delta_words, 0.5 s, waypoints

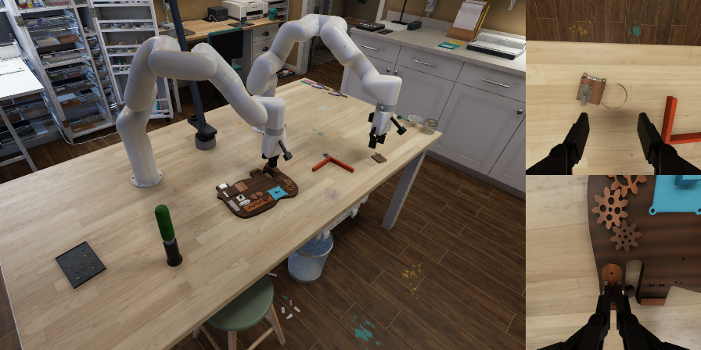R 61 766 1034, 0 100 1, -82 1 -58, 7. L 526 720 1136, 0 99 -12, -73 -8 -67, 65. Camera 826, 2 63 78, 100 -2 0

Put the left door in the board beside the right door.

R close 7 L right 39 down 30 away 17 tipaway 7 cw 18 tipright 1
